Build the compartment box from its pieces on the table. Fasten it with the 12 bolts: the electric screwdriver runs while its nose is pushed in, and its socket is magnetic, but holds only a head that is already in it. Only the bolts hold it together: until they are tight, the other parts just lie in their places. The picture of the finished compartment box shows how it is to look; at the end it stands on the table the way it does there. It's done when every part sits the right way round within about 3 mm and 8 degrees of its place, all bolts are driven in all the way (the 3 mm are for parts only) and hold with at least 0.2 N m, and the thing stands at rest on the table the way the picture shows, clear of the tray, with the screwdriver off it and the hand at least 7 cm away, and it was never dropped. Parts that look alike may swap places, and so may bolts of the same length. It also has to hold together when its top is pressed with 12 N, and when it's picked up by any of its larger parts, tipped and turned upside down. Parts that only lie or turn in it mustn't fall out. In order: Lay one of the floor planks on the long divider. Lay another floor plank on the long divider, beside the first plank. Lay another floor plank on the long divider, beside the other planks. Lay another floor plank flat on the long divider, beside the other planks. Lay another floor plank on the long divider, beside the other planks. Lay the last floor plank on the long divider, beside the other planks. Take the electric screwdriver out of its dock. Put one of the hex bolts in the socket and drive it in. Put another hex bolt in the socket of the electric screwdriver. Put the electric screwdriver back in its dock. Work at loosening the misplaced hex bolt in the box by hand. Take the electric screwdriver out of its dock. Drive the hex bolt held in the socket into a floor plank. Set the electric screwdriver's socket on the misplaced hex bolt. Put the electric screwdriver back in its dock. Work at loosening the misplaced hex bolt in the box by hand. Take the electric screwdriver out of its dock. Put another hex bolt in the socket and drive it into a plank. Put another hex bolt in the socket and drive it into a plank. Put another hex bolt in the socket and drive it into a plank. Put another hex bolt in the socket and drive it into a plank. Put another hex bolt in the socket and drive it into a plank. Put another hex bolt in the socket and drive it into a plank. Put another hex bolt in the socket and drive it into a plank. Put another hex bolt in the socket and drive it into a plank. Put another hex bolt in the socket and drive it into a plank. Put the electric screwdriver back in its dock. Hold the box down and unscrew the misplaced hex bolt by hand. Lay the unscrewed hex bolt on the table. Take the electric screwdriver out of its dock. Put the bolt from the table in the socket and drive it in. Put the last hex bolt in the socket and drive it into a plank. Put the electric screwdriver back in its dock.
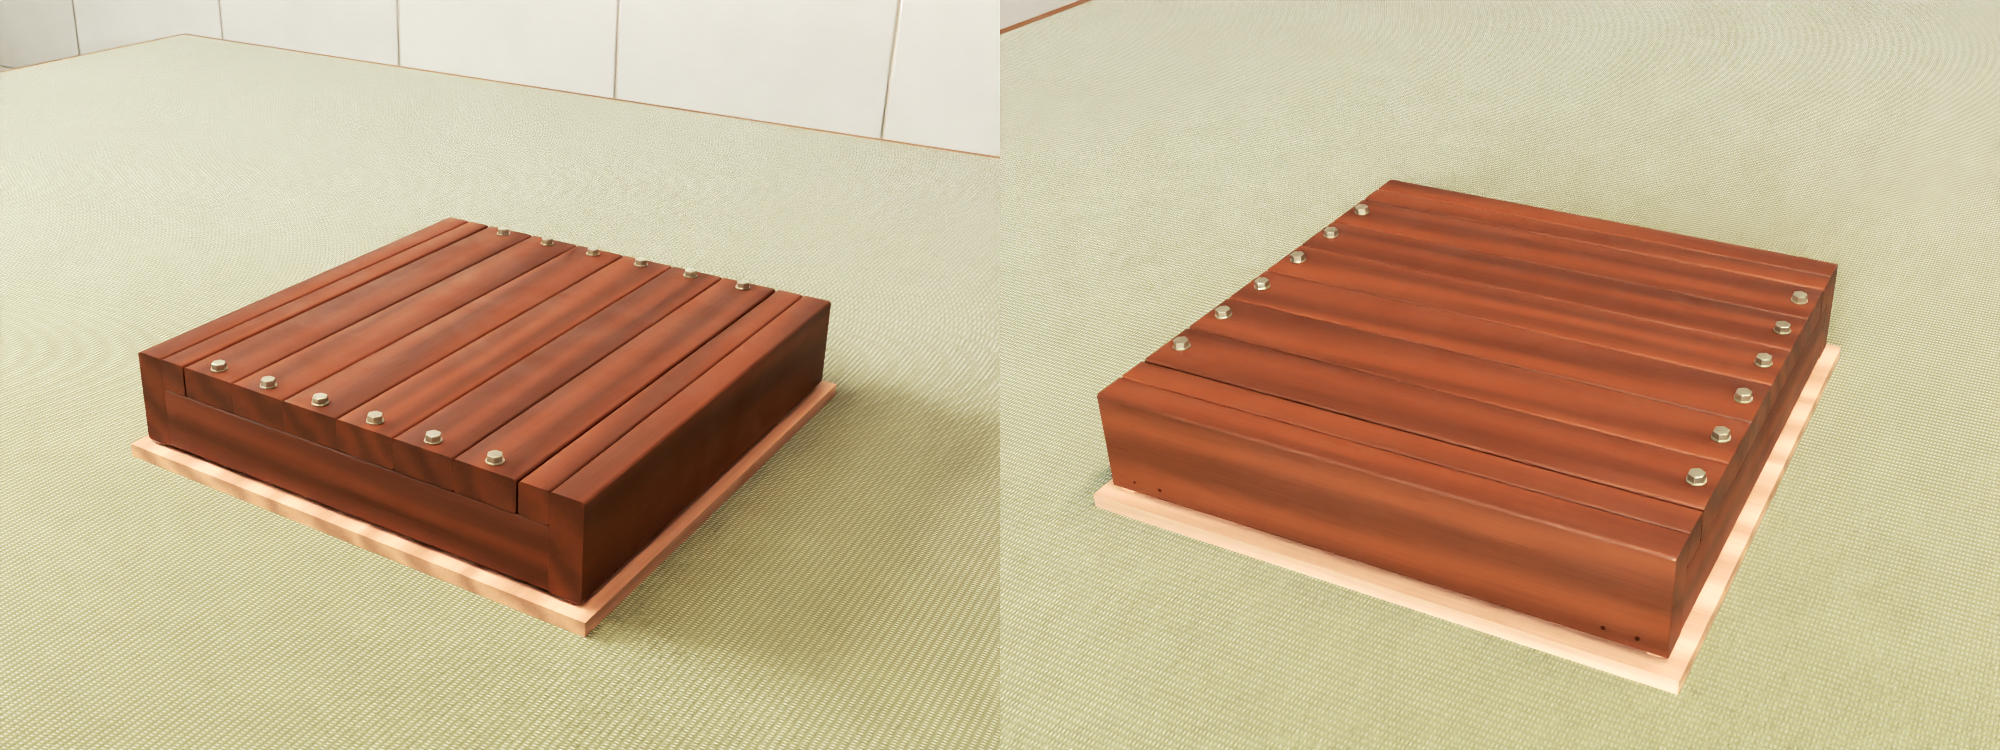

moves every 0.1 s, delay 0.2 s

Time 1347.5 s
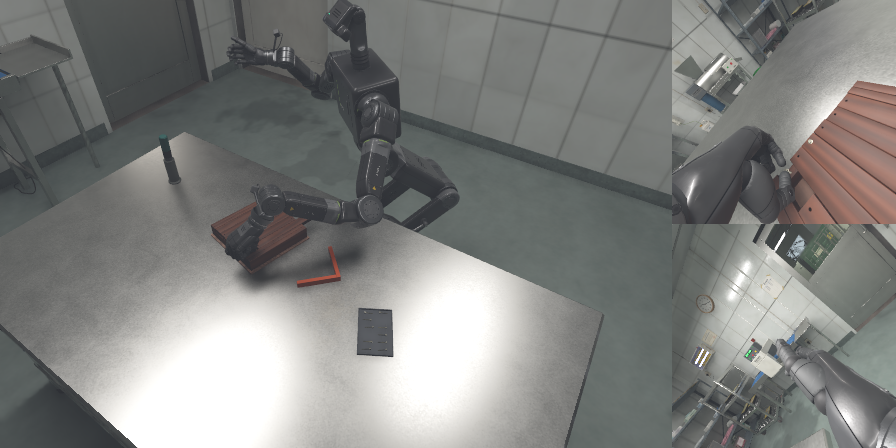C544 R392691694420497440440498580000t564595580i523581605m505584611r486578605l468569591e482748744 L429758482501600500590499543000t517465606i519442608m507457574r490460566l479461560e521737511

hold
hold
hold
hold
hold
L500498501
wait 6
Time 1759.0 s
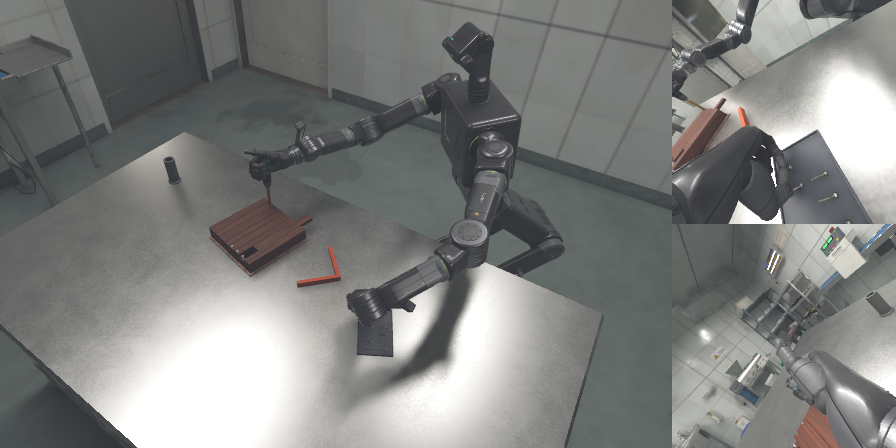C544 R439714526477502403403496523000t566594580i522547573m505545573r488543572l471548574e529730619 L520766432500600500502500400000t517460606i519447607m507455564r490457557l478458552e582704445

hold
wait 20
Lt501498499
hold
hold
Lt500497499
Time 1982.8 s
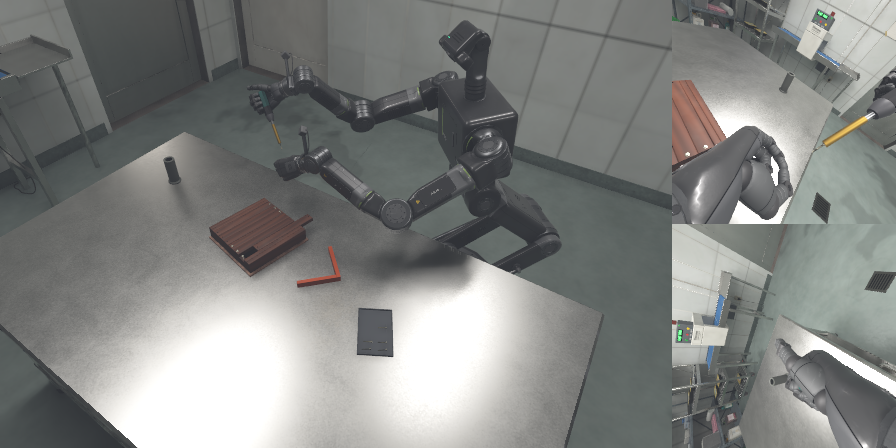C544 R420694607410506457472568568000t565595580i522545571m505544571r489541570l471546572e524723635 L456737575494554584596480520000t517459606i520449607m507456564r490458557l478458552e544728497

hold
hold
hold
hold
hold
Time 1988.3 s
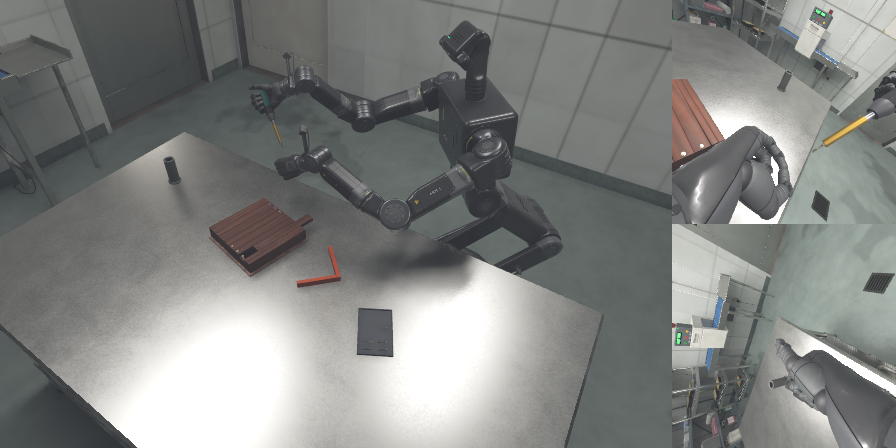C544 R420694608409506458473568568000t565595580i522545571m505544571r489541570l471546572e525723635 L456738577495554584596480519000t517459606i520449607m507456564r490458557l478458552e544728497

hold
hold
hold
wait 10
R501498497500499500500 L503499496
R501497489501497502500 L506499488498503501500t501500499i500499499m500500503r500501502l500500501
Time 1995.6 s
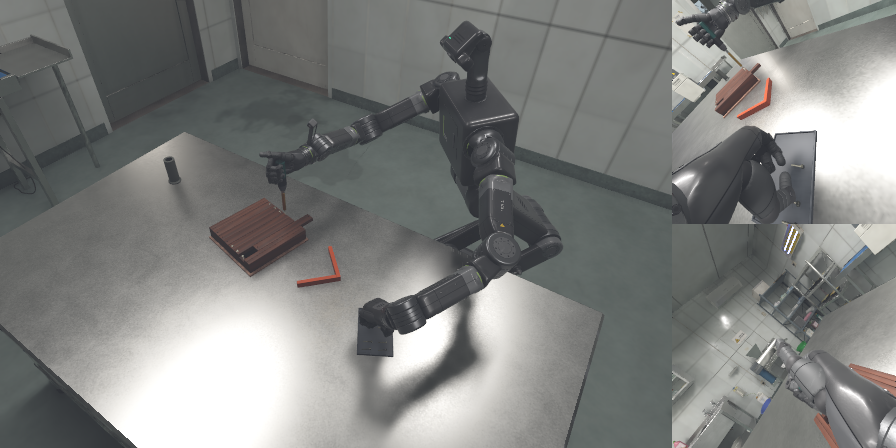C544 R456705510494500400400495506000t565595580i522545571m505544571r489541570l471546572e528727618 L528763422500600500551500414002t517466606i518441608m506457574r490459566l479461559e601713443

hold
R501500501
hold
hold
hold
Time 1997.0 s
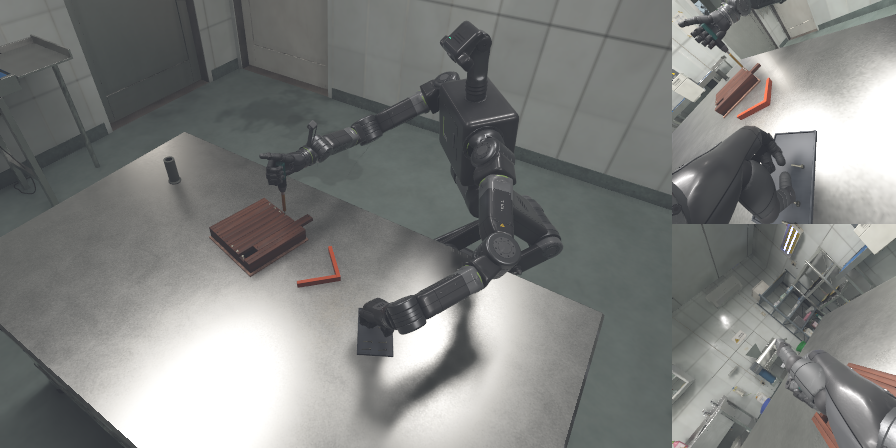C544 R455707511494500400400496506000t565595580i522545571m505544571r489541570l471546572e528728618 L528763422500600500551500414002t517466606i518441608m506457574r490459566l479461559e601713443

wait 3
R501499501
R500500502
R500501502
hold
hold
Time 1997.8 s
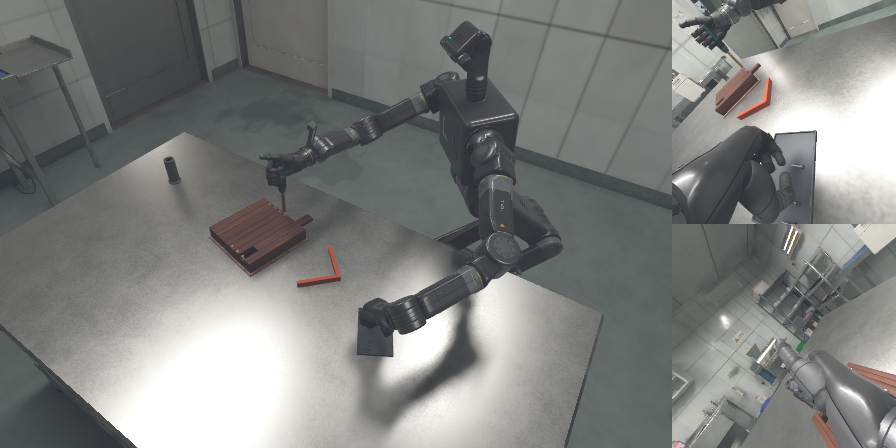C544 R455707511494500400400495506000t565595580i522545571m505544571r489541570l471546572e528728618 L528763422500600500551500414002t517466606i518441608m506457574r490459566l479461559e601713443

hold
hold
hold
R502498501501500501500
hold
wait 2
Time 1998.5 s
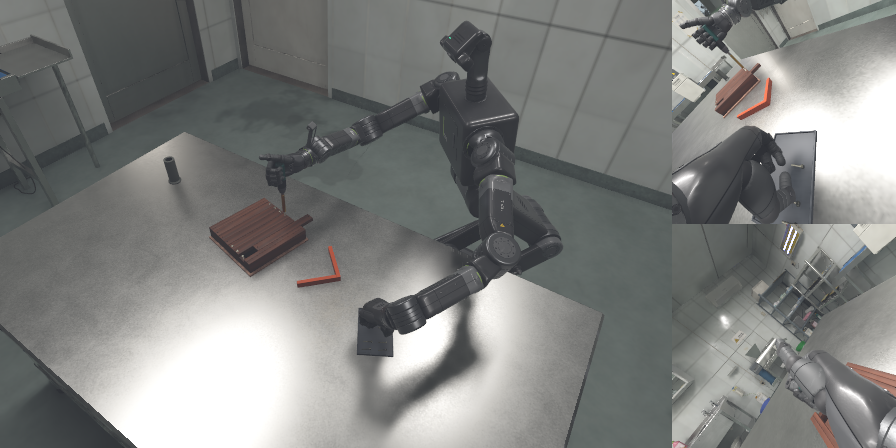C544 R455708511494500400400496506000t565595580i522545571m505544571r489541570l471546572e528729618 L528763422500600500551500414002t517466606i518441608m506457574r490459566l479461559e601713443

hold
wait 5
R501500501
R501502501
R501504501
R501503501
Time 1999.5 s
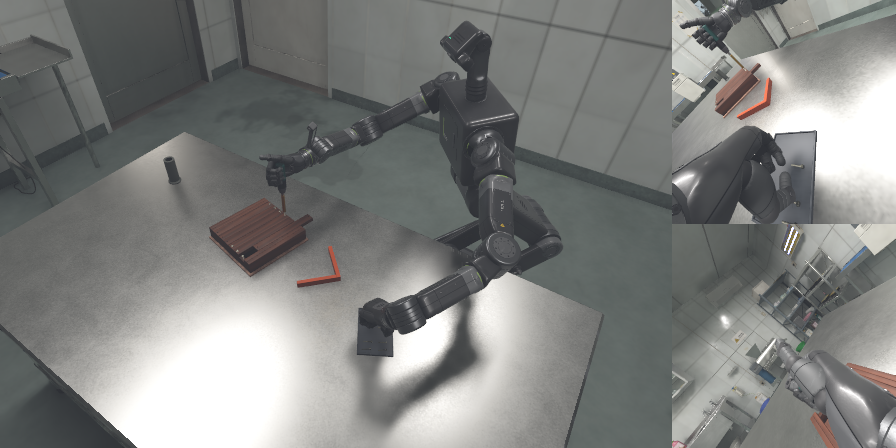C544 R455708511494500400400495506000t565595580i522545571m505544571r489541570l471546572e528729618 L528763422500600500551500414002t517466606i518441608m506457574r490459566l479461559e601713443

R501502501
R502501501
R502501501
R502501501
R501500501e498495501
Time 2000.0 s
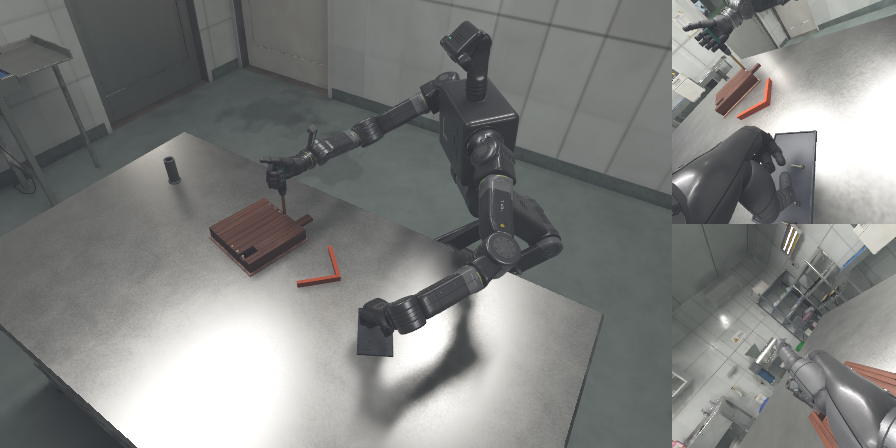C544 R455710511493500400400495506000t565595580i522545571m505544571r489541570l471546572e529730617 L528763422500600500551500414002t517466606i518441608m506457574r490459566l479461559e601713443

R501500500
hold
hold
hold
hold
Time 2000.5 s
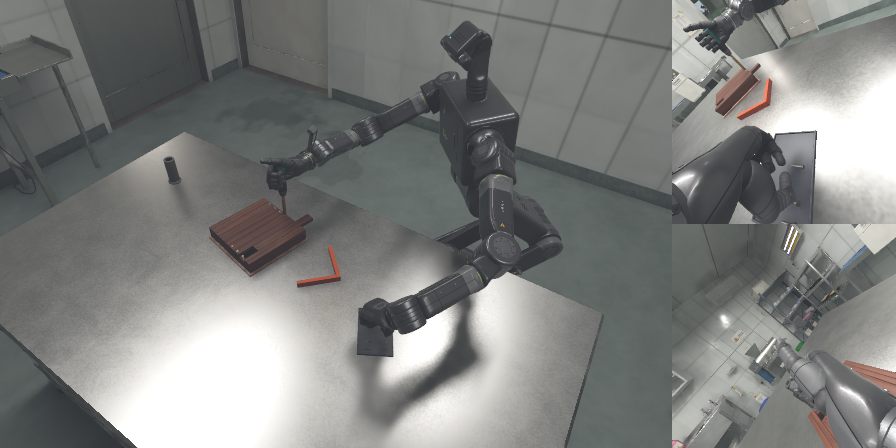C544 R456711510494501400400495506000t565595580i522545571m505544571r489541570l471546572e529729618 L528763422500600500551500414002t517466606i518441608m506457574r490459566l479461559e601713443

hold
R501500502
R501502501
R500504501
R500504501
R500504501
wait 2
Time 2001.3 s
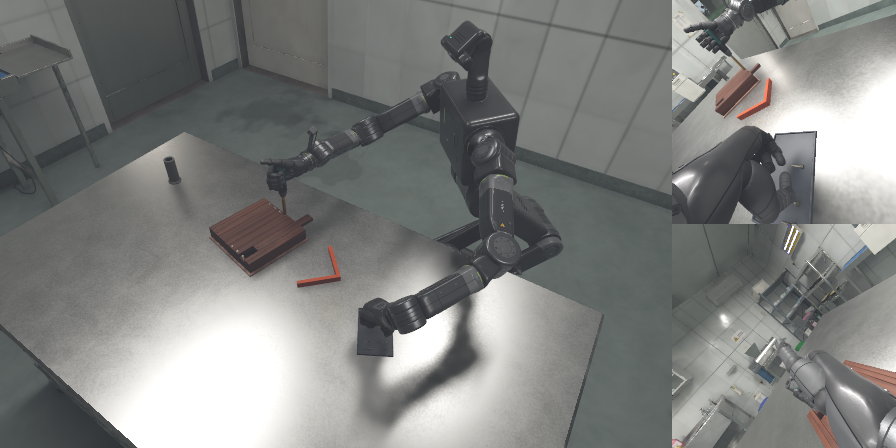C544 R456712510494501400400495506000t565595580i522545571m505544571r489541570l471546572e529729618 L529763422500600500551500414002t517466606i518441608m506457574r490459566l479461559e601713443

hold
hold
Re505508494
R500504502
R501505501
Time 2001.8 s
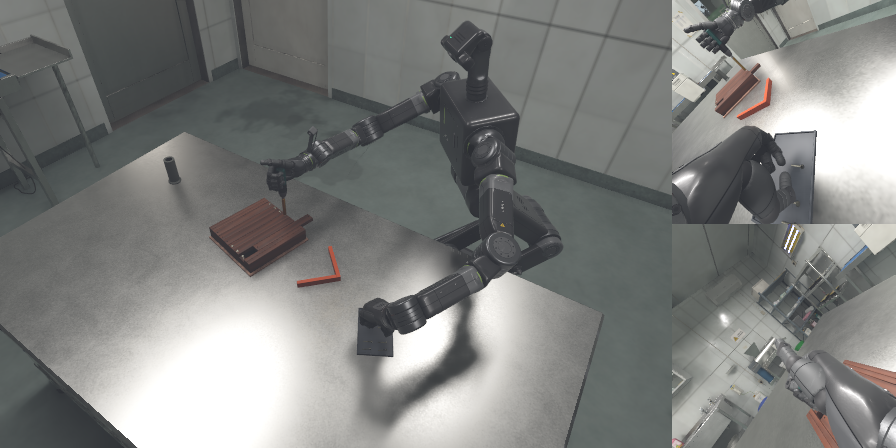C544 R456712510494502400400495506000t565595580i522545571m505544571r489541570l471546572e529729618 L529763422500600500551500414002t517466606i518441608m506457574r490459566l479461559e601713443

R500504502
R500505502
hold
R500505502
R500505502
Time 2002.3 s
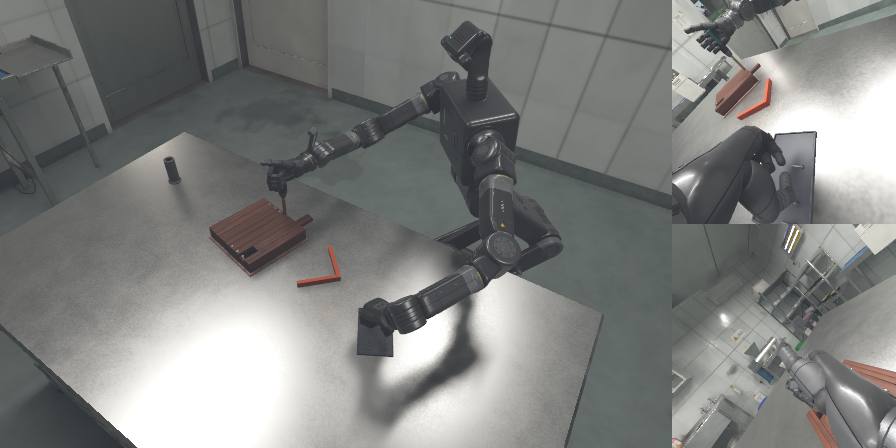C544 R456712510494502400400494506000t565595580i522545571m505544571r489541570l471546572e530731617 L529763422500600500551500414002t517466606i518441608m506457574r490459566l479461559e601713443

hold
R499505502 L503501505500501501500
R499506502 L507504509500502501500
L508506508
L504507505
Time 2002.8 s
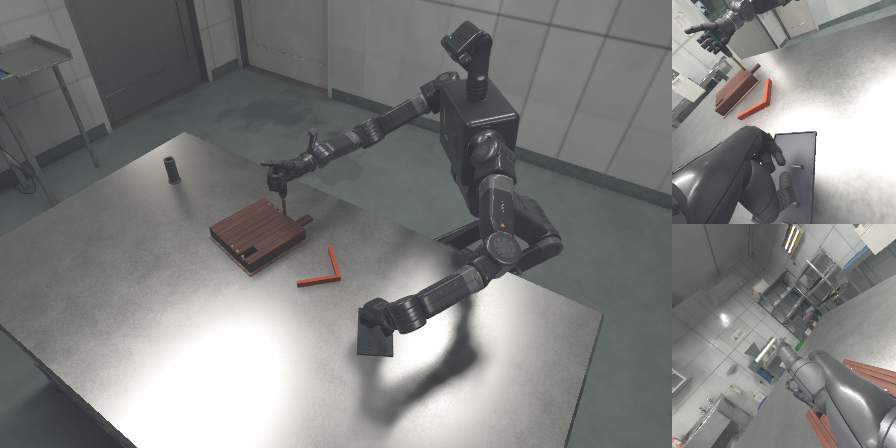C544 R456713510494502400400494506000t565595580i522545571m505544571r489541570l471546572e530731617 L529763423500600500550500414002t517466606i518441608m506457574r490459566l479461559e602713443

Rm500500496 L501508502
R499506502 L500507501
L500504501
L500502501
hold
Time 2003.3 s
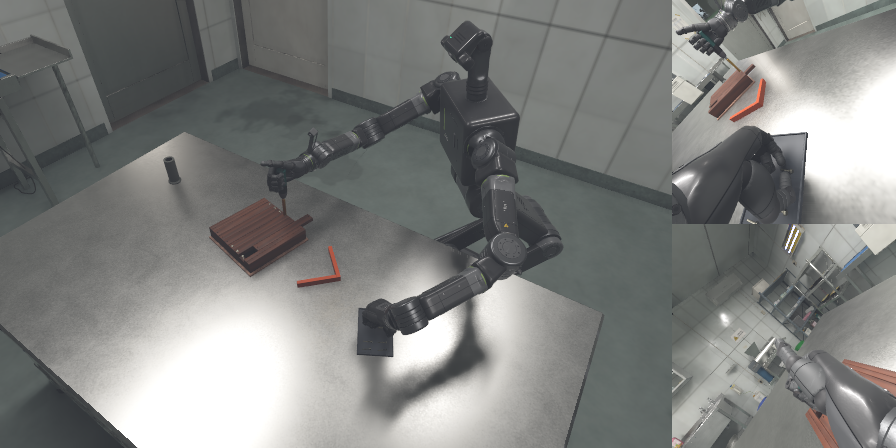C544 R456713510494502400400494506000t565595580i522545571m505543571r489541570l471546572e530731617 L531767425499600500549500413002t517466606i518441608m506457574r490459566l479461559e604713443

R499506502i500500497 L501500501
hold
hold
hold
hold
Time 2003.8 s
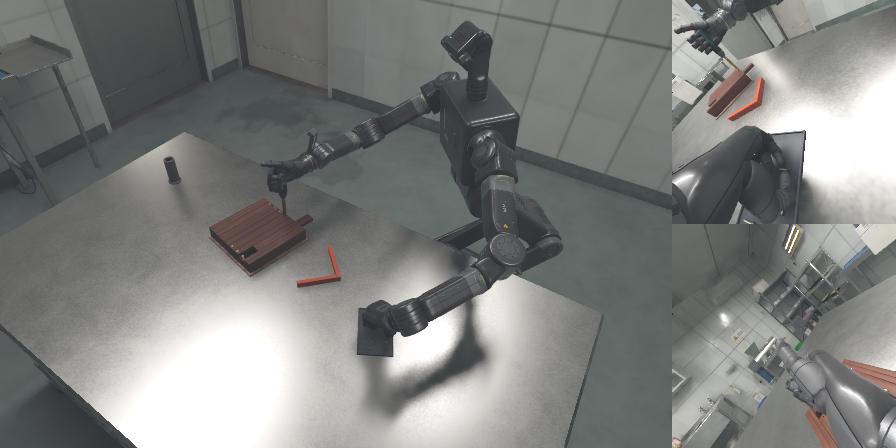C544 R456713510494502400400494506000t565595580i522545571m505543571r489541570l471546572e530731616 L531768425499600500549500413002t517466606i518441608m506457574r490459566l479461559e604714443

R500506503
hold
hold
R499506502 L500499501
hold
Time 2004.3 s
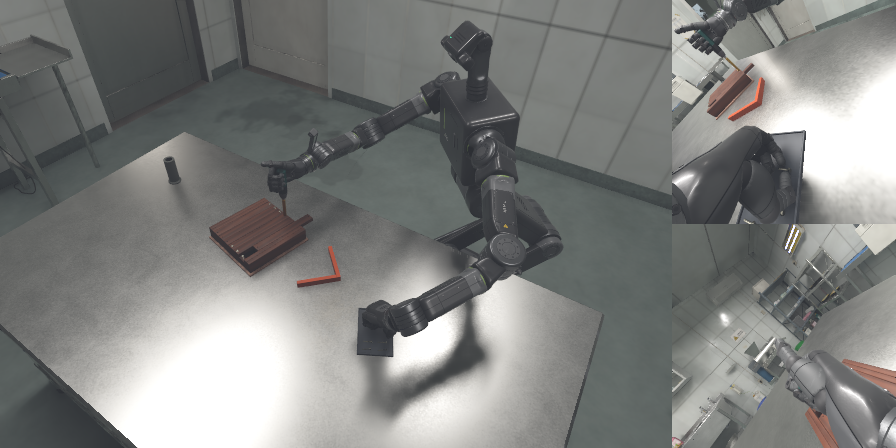C544 R456713510494502400400494506000t565595580i522545571m505543571r489541570l471546572e530731617 L531768425499600500549500413002t517466606i518441608m506457574r490459566l479461559e604714443

R499506502 L500500501
L500501501
hold
R499506502 L501501501
hold
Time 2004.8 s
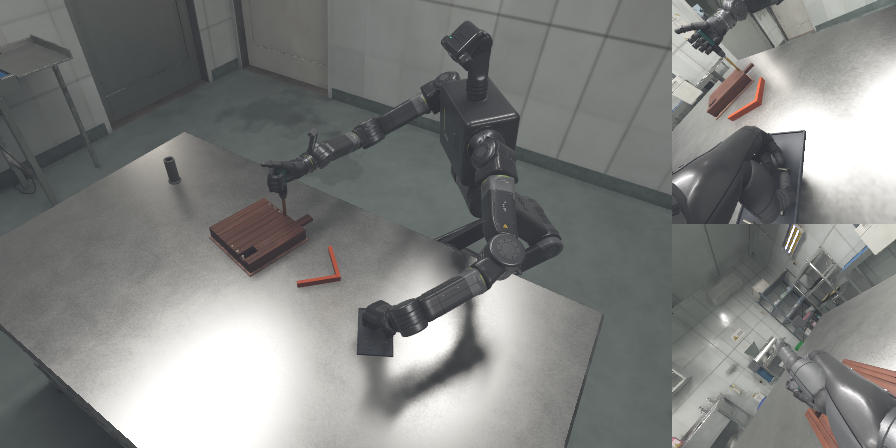C544 R456713510494502400400494506000t565595580i522545571m505543571r489541570l471546572e530731616 L531769425499600500549500413002t517466606i519441607m506457574r490459566l479461559e604714443

Li499499501
R499506502
hold
hold
R500506502 Le496517506
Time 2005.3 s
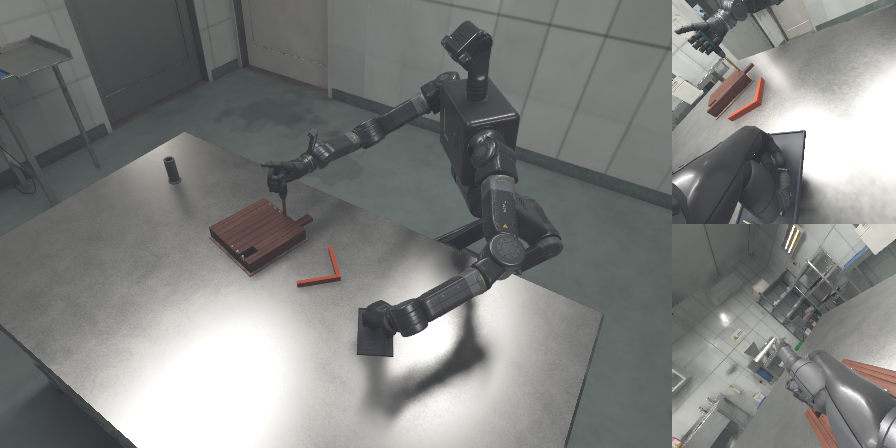C544 R456714510494502400400494506000t565595580i522545571m505543571r489541570l471546572e530731616 L531769425499600500549500413002t517465606i518441607m506457574r490459566l479461559e604714443

Lt500496500i500504501
R499506502
L501498500499500499500i500504500
R499507502r500501497l500500499 L501501500t500498500i501505500
Ri501501496m500501496r500501496 Li501505500
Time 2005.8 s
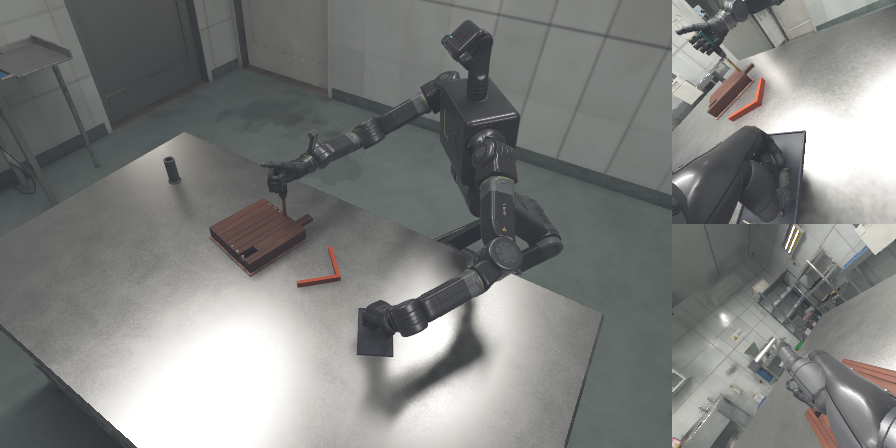C544 R456714510494502400400494506000t565595580i522544571m505543571r489540570l471546572e530731616 L530769425499600500549501413000t517463606i519443608m506457574r490459566l479461559e603718445

Lt500497500
Lt500501500i499500500
Lt500498498i500501498m500500499r500500499
Lt501497498i501503498m500500497r500500497l500499498
L500501501l501500497
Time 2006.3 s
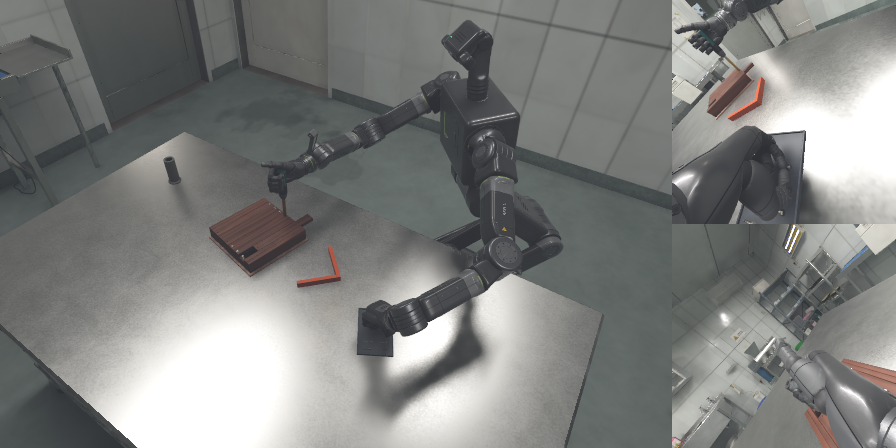C544 R456714510494502400400494506000t566595580i522544571m505543571r489540570l471546572e530731616 L531769425500600500549500413000t517461607i519448608m506457574r490459566l479461559e603718445

Li500503499m500500497r500500497l501500497
Lm500500497r500500497l500500498
Lm500500497r500500497l500499498
Lr500499498
L500499501t500497499m500499498r500499498l500499499
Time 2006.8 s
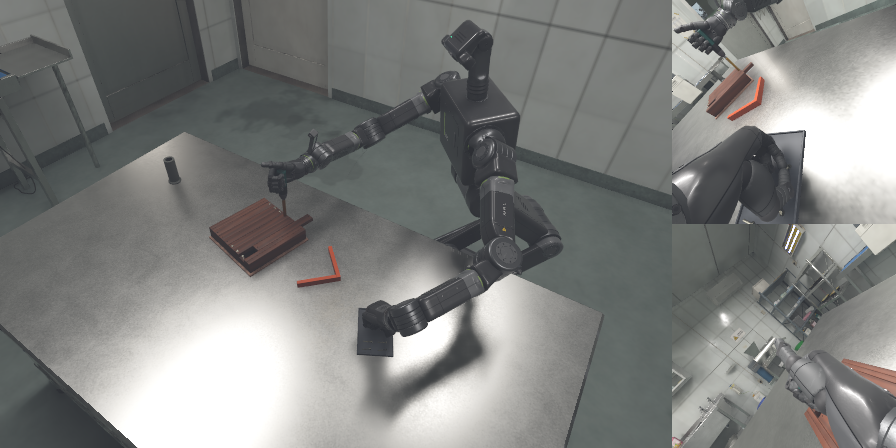C544 R456714510494502400400494506000t566595580i522544571m505543571r489540570l471546572e530731616 L531769425500600500549500413000t518461606i519448607m506457570r490459562l479461556e603718445

L500496501l500499499
L500493501
L500490501m500500499l500500499
L500492501t500497498i501503499
Lm500500498r499499498l500500499
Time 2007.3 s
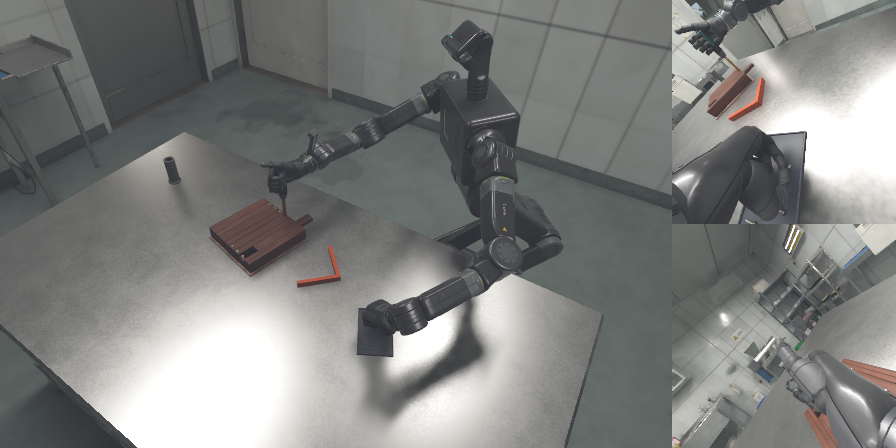C544 R456714510494503400400494506000t566595580i522544571m505543571r489540570l471546572e530731616 L531767425500600500549500413000t518461606i519448607m506456567r490458559l479459554e603718444

hold
Lt500496498l500499499
Li500503498
hold
hold
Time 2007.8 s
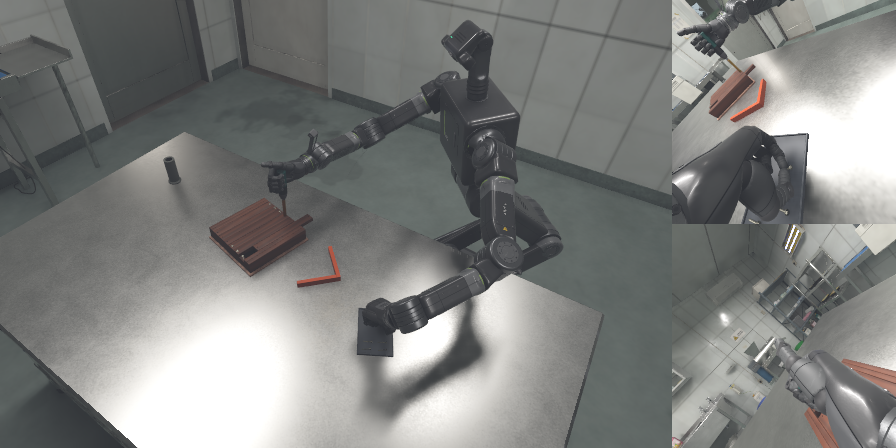C544 R456714510494503400400494506000t566595580i522544571m505543571r489540570l471546572e530731616 L531766425500600500549500413000t518461606i520448607m506456565r489458557l478459552e603717444

hold
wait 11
Lt500497499
hold
hold
hold
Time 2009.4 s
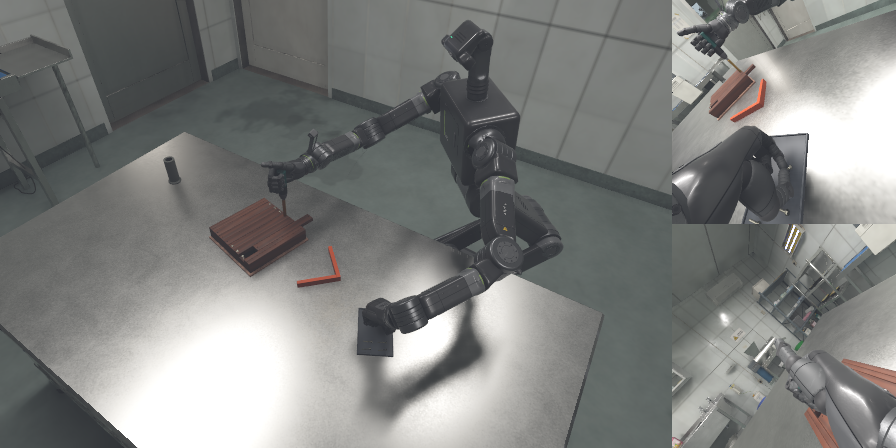C544 R456714510494503400400494506000t566595580i522544571m505543571r489540570l471546572e530731616 L531766425500600500549500413000t518461606i519448607m506456565r489458557l478458552e603717444

hold
Li501504498
hold
hold
hold
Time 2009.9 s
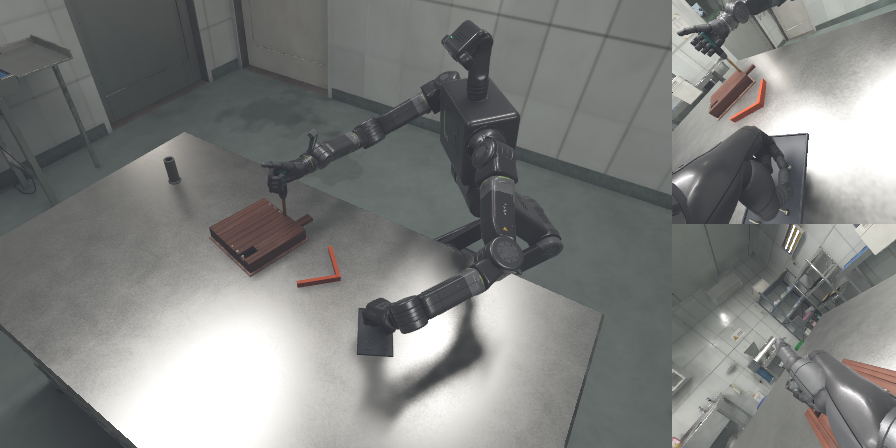C544 R456714510494503400400494506000t566595580i522544571m505543571r489540570l471546572e530731616 L531766425500600500549500413000t518461606i519448608m506456565r489458557l478458552e603717444

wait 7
R499505503 L500497501
R500499502 L500490501
R500490502e496495502 L500482502
R501479502e491486506 L499476504501500500500
R501470503 L498474508502500498500
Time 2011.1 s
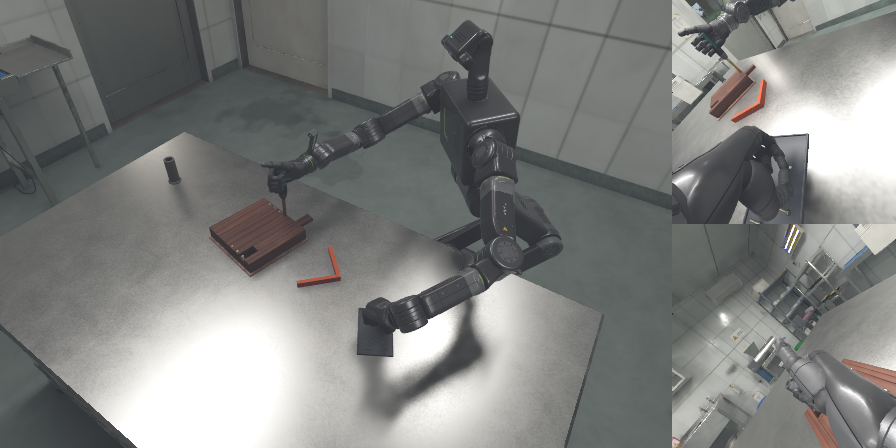C544 R456714510494503400400494506000t566595580i522544570m505543571r489540570l471546572e530731616 L530765425500600500549500413000t518461606i520448608m506456565r489458557l478458552e604717444

R505469502499499501500 L495474514505499497500
R507480502500498501500 L492477520507498495500
R506487502500498501500 L486483528510498493500
R506487501500498501500 L483487532511498491500
R508484501500497501500e494486506 L481489535513497490500
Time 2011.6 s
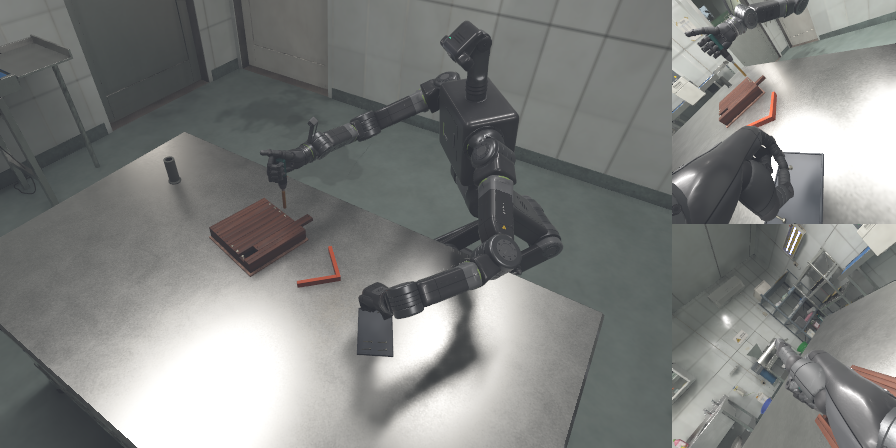C544 R457703510495501400400494505000t565595580i522544570m505543571r489540570l471546572e526724619 L528753430504600506550503414000t518461606i520448608m506456565r489458557l478458552e601715444

R512482501501496502500 L481487535513497490500
R513482501501495502500 L481488535513497491500
R514483501501495502500 L480490537513497491500
R515482501501495503500 L480491538513497490500
R518482501501494503500 L481490539514497490500
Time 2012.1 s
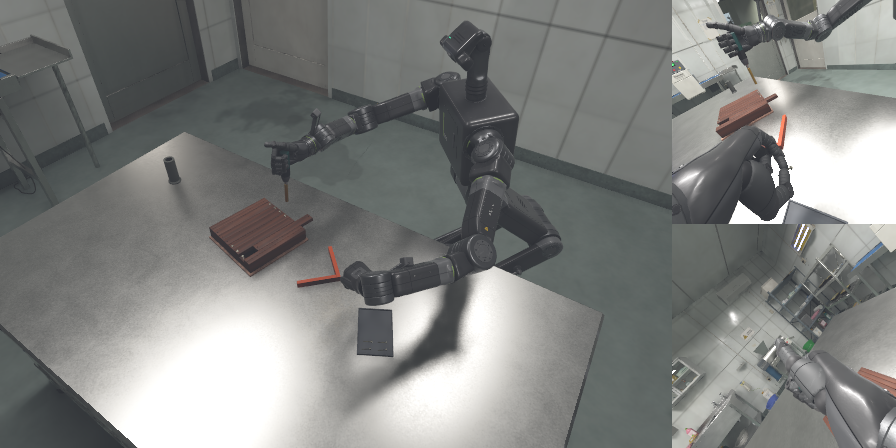C544 R460697510499501400400492501000t565595580i522544570m505543571r489540570l471546572e524719623 L519747445518595526555512417000t518461606i520448608m506456565r489458557l478458552e587718449

R518480502501493503500 L482490538514497491500
R518481503501494503500 L482491536513497491500
R519481503501494503500 L482491535513497490500
R520482504501493503500 L481491536513497490500e480504514
R520481504501493504500e496476512 L481491536513497491500
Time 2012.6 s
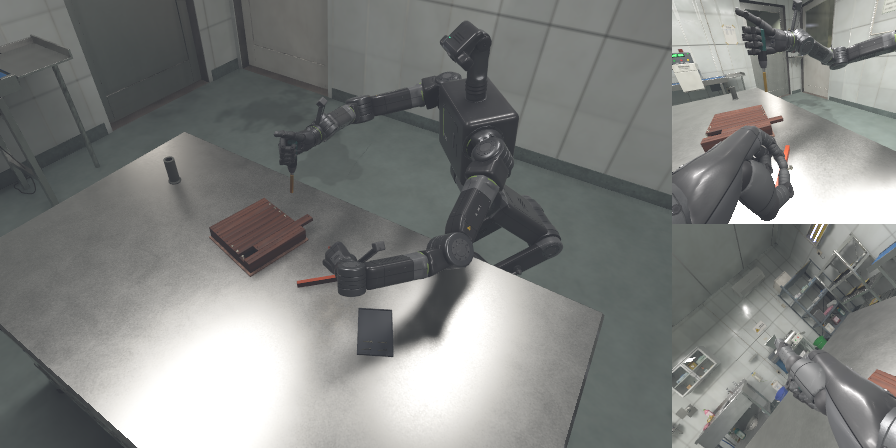C544 R469687511510502401401487490000t565595580i522544570m505543571r489540570l471546572e521712629 L508742467532580551563522426000t518461606i520448608m506456565r489458557l478458552e575722456

R520481503501493504500 L481491537513497491500
R521481503501493503500 L482490538513497491500
R521483504501493503500 L482491539513496490500
R519482504501494503500 L482491538514496490500
R519482504501494504500 L482491537514497491500
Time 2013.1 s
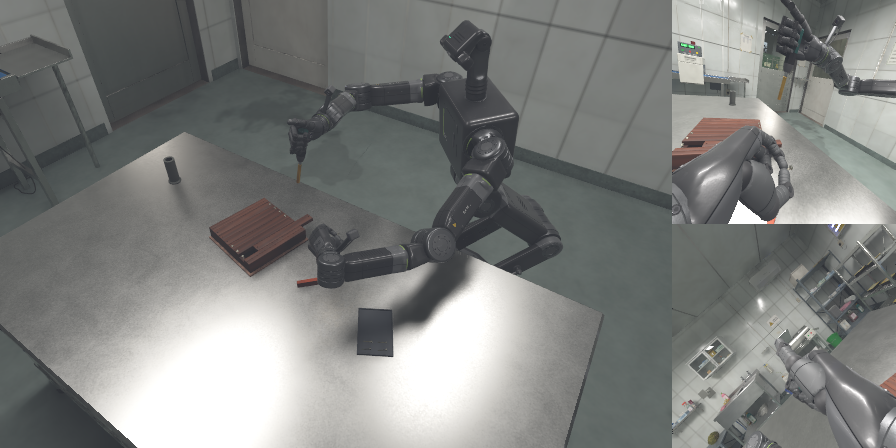C544 R479678512522503402404482478000t565595580i522544570m505543571r489540570l471546572e519701635 L498737486541559569571527435000t518461606i520448608m506456565r489458557l478458552e565725464

R519483504501493504500 L481491536513497491500
R518483505501493503500 L481491537513497491500
R518482505501494503500 L481491538513497490500
R519483505501494503500 L483492538513497490500
R517485505501494503500 L483491538513496491500
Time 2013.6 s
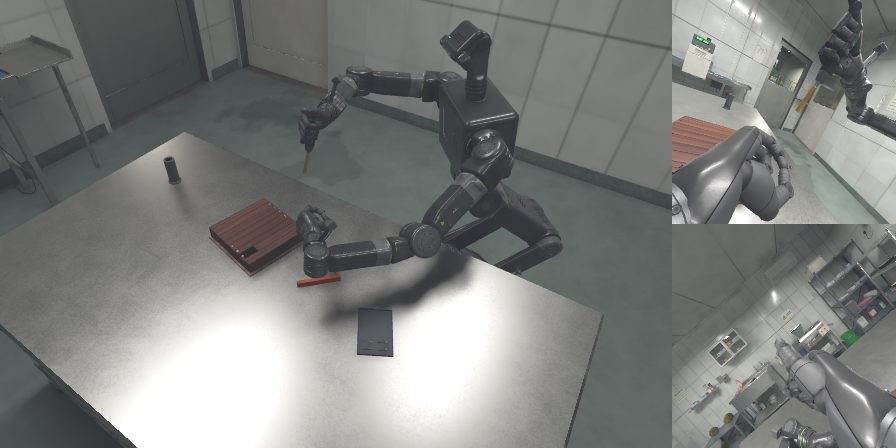C544 R488671513532505405408477468000t565595580i522544570m505543571r489540570l471546572e519688640 L488733503545536582578529445000t518461606i520448608m506456565r489458557l478458552e558730474

R515487504501495503500 L484492538513496491500
R514488503501496503500 L485492534512497492500
R513489503501496503500 L487492528510498493500e494506515
R510491503501496502500 L491495521507498494500
R508493502e503490500 L495497515504498496500
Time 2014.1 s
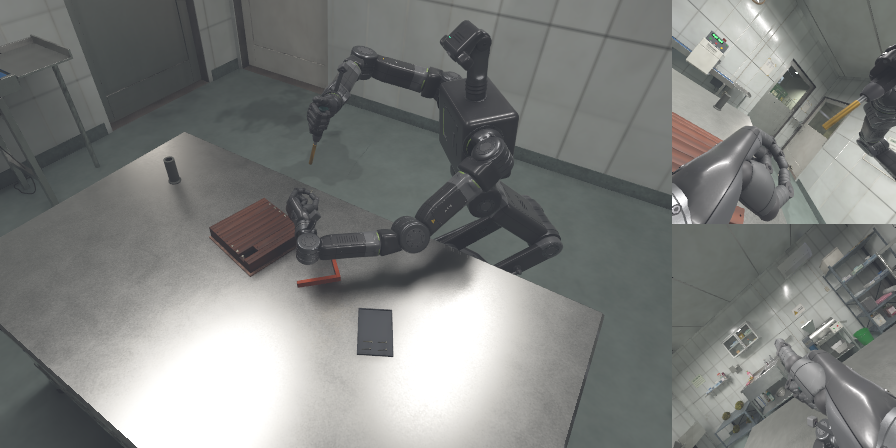C544 R496663516541508409413473459000t565595580i522544570m505543571r489540570l471546572e522673643 L478728524544505590586527457000t518461606i520448608m506456565r489458557l478458552e554735486

R507493502501498502500 Le498500506
R506495502 L500499503
R505492502500499502500 L501495501501500501500i500504497
hold
L501499501500500500500
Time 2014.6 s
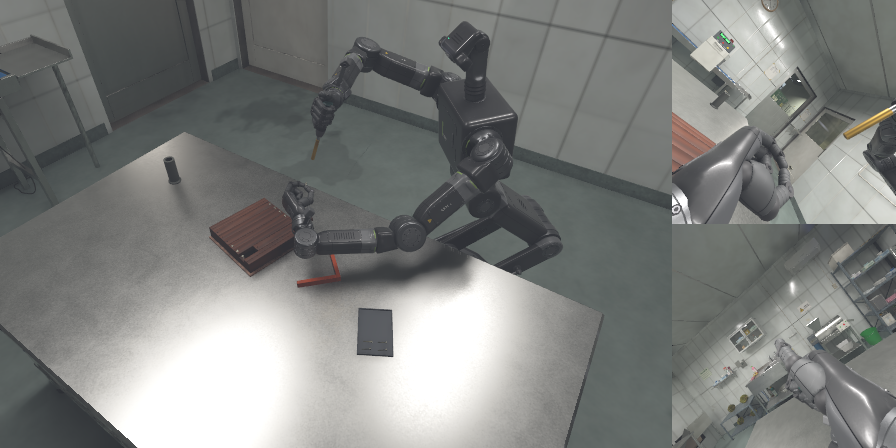C544 R500659516545510411416471455000t565595580i522544570m505543571r489540570l471546572e524666644 L474725530542496591588525460000t518461606i520448608m506456565r489458557l478458552e553736489

Lt501497499
hold
hold
hold
hold
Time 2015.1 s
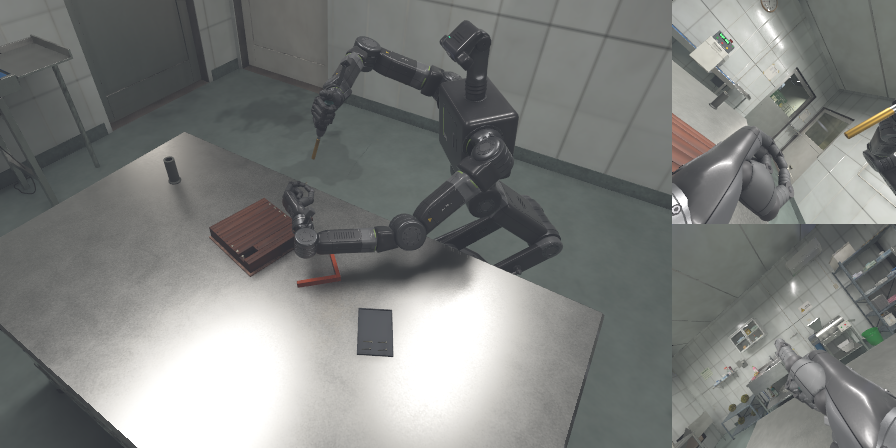C544 R500660516545510411416471454000t565595580i522544570m505543571r489540570l471546572e524666644 L474726530542496591588525460000t518461607i519448607m506456565r489458557l478458552e553737489

Li501503498
Lt500496498i501504498
hold
hold
hold
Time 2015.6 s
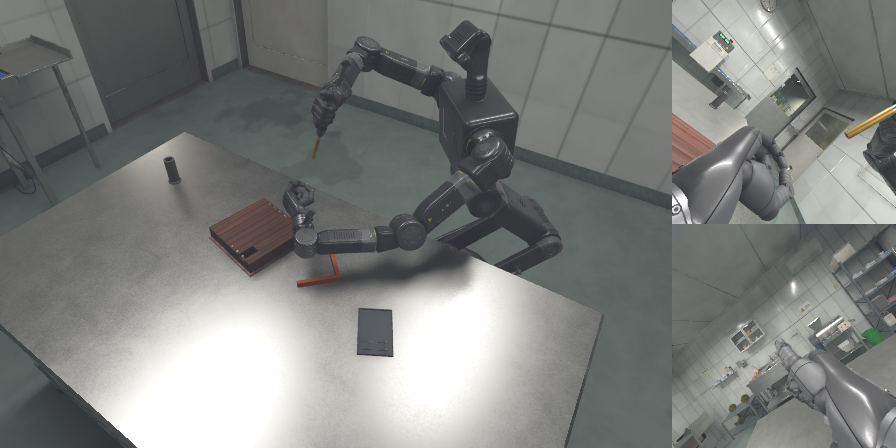C544 R500660516545510411416471454000t565595580i522544570m505543571r489540570l471546572e524666644 L475726530542496591588525460000t518461607i520449607m506456565r489458557l478458552e553737489

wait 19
R500500501500501500500
R495505498499505498500 L501497501
R489510496499509497500 L501496501
R484515495499512495500 L501495500
R481516495498513495500 L502495500
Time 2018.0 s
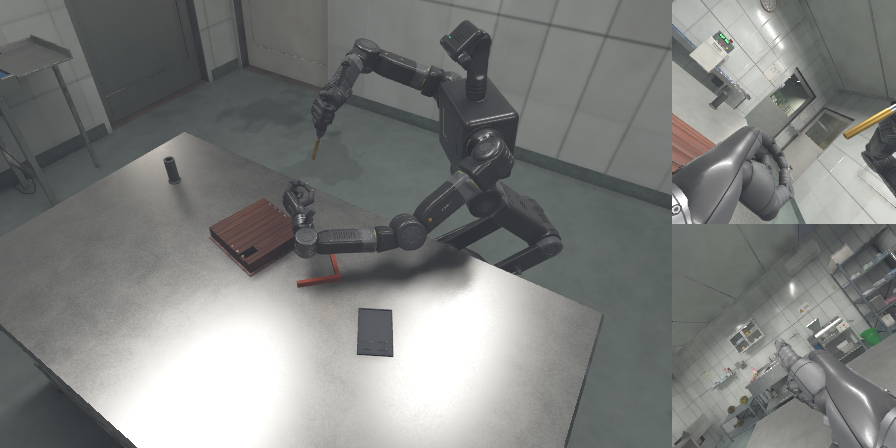C544 R499660516543508410414472457000t565595580i522544570m505543571r489540570l471546572e523670643 L475726530542496591588525460000t518461607i520449608m506456564r489458557l478458552e553737489

R479518496497514494500 L502495501
R480517498497514495500
R483515500498511496500 L502497501
R489511501499508497500
R495508501
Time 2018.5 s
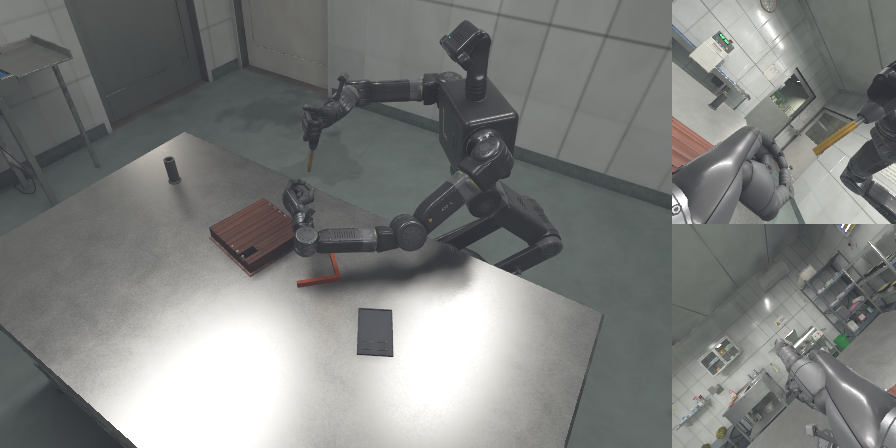C544 R488670513522502402405480478000t565595580i522544570m505543570r489540570l471546572e519702635 L475725530542496591588525460000t518461607i520449608m506456564r489458557l478458552e553737489

R499504500 Li500503498
R500501501500501500500
hold
R502498501500500500500
hold
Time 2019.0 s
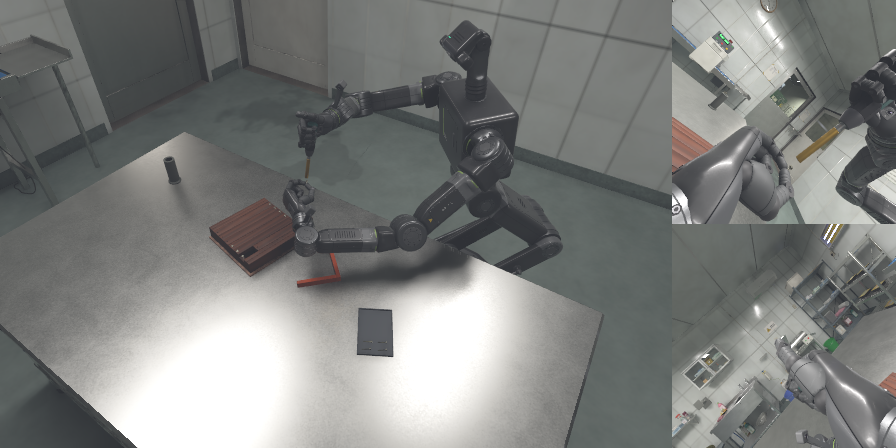C544 R484674513514500401403482486000t565595580i522544570m505543570r489540570l471546572e521710632 L475724530542496591588525460000t518461607i519449608m506456564r489458557l478458552e553737489

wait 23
Lt500496497
hold
hold
hold
L501497500
L501494500
